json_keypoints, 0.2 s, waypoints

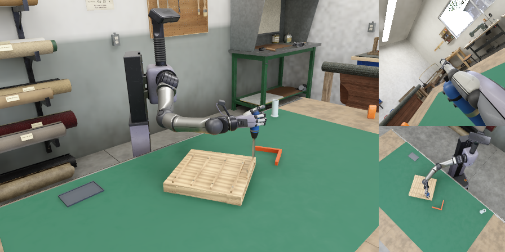R 410 -627 250, 81 58 11, 58 -82 3, 0, tips 56 79 67, 18 49 79, 4 46 77, -11 46 76. Base. Camera -26 -1727 654, 12 92 -37, 99 -14 -4
{"arm": {"points": [312.4, -696.4, 237.1, 404.0, -619.2, 249.5, 415.5, -635.6, 250.1], "thumb": [56.0, 79.3, 66.9], "index": [18.0, 48.8, 78.8], "middle": [4.0, 45.5, 77.4], "ring": [-10.7, 45.5, 75.8]}, "base": [0.0, 0.0, 0.000]}

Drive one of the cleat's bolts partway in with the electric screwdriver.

{"arm": {"points": [312.1, -697.0, 234.5, 403.8, -620.1, 247.6, 415.3, -636.5, 248.1], "thumb": [54.6, 80.5, 67.7], "index": [18.6, 48.5, 76.8], "middle": [4.3, 45.5, 74.5], "ring": [-10.5, 45.0, 74.1]}, "base": [-0.1, 0.0, 0.000]}
